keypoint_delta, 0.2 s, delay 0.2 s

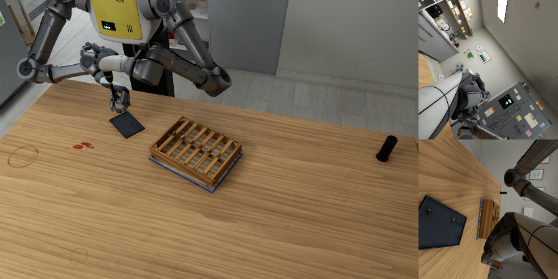R -381 944 1042, 2 62 -79, 100 -1 2, 0, tips 19 46 122, 20 56 124, 7 49 68, -11 46 60. L -412 647 1082, -56 -16 81, 81 9 58, 0, tips 25 -82 121, 25 -85 102, 5 -35 63, -12 -33 58. Base. Camera 1816, -1 73 68, 100 1 0

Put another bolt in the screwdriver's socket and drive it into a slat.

R541517500423438484421439470t499506498i501494497m500500500r500500501 L500499500500502500500502500t503487489i500507499m500496497r500498497 B500500500
